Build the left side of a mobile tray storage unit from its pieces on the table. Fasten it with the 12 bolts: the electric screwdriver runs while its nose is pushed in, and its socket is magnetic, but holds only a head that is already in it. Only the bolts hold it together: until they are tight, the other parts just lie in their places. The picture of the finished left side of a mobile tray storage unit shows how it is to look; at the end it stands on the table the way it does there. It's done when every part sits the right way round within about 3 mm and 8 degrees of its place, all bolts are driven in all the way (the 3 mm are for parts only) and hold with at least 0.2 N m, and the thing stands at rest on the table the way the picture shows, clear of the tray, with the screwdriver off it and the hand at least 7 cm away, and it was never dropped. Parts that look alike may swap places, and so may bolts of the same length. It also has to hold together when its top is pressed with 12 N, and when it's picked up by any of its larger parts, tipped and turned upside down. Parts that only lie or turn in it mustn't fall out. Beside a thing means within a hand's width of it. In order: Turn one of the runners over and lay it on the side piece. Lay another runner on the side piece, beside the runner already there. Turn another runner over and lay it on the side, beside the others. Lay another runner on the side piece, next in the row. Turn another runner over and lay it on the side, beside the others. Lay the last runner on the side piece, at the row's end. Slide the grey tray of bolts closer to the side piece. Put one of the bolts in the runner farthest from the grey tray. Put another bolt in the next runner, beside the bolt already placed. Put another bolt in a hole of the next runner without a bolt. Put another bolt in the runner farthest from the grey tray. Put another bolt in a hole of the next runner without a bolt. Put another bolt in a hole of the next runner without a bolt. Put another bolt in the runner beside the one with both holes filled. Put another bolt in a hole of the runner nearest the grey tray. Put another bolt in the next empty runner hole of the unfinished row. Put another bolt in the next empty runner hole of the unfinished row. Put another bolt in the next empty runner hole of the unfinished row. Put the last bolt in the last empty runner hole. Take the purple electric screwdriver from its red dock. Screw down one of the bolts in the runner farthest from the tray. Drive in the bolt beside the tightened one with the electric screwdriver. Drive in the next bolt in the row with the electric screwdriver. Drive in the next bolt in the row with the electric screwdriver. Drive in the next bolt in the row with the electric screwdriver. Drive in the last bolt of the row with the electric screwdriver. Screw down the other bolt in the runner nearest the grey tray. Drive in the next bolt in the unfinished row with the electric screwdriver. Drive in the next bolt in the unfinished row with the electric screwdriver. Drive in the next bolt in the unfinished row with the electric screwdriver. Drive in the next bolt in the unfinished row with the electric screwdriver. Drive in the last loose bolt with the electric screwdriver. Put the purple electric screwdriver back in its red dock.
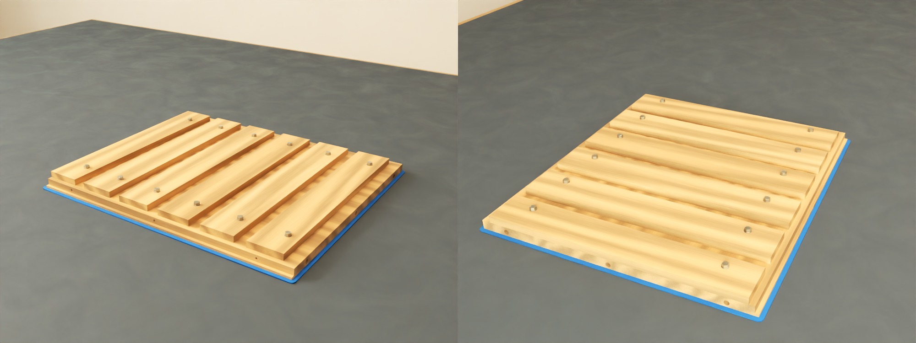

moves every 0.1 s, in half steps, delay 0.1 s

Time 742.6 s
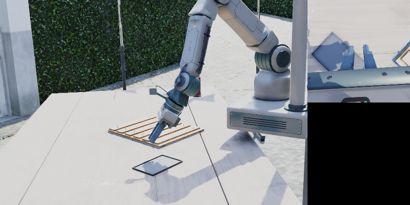C514 R490626603441580497494500600018e552504644

R503538452496494532500
R501548471498496523500
R501544485
R499528496499500504500
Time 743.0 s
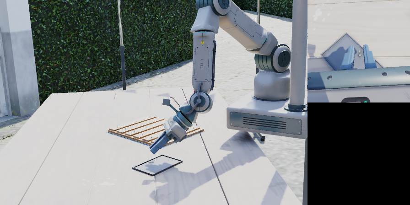C514 R490632594425566492490500599018e548514634

hold
hold
hold
hold
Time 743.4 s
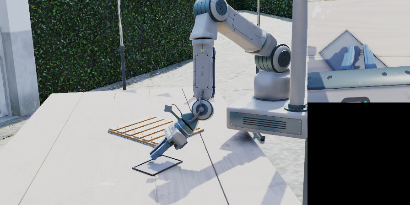C514 R490636593424564492490500599018e547518633

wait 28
R499502502500500500496
R497506505500504500500
R498510507500506500500
R497510505500506500500
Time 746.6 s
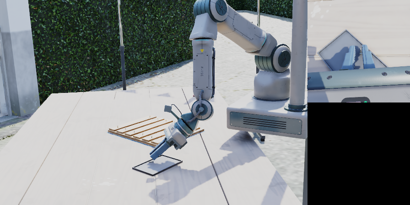C514 R490636593424564493491500600014e546518633

R499510502
R500510502
R502510501
R500508502
